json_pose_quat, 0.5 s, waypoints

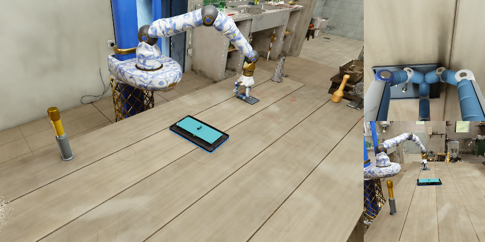R 473 384 2, -1 0 -100, -84 54 0, 3, tips 0 -9 131, 8 5 131, -8 5 131. Base. Camera 1141 -741 679, -60 56 -57, 67 75 4
{"arm": {"position": [0.473, 0.384, 0.002], "rotation": [0.003, 0.479, -0.878, 0.000], "gripper": 0.003, "thumb": [0.000, -0.009, 0.131], "index": [0.008, 0.005, 0.131], "middle": [-0.008, 0.005, 0.131]}, "base": [0.000, 0.000, 0.000]}

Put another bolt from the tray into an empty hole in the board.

{"arm": {"position": [0.475, 0.371, 0.038], "rotation": [0.002, 0.449, -0.894, -0.001], "gripper": 0.000, "thumb": [0.000, -0.006, 0.129], "index": [0.003, 0.002, 0.128], "middle": [-0.004, 0.004, 0.129]}}
